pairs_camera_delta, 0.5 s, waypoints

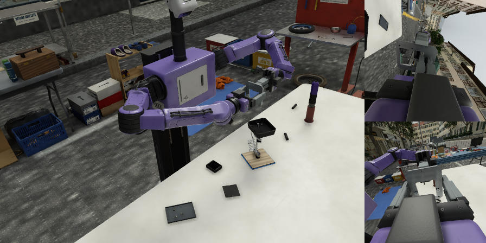R 299 -121 1215, 74 -43 52, 67 36 -65, 82. L 314 -143 1217, -74 42 -53, -8 -83 -55, 7. Base. Camera 1700, -9 -83 -55

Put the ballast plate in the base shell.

R: position x=+0 y=+0 z=+0 rotation rx=-0.2 ry=+0.2 rz=-0.1 grip=+12 | L: position x=+0 y=-1 z=+0 rotation rx=-0.1 ry=+0.0 rz=+0.0 grip=-7 | base forward=+0 left=+0 turn_left=+0.0
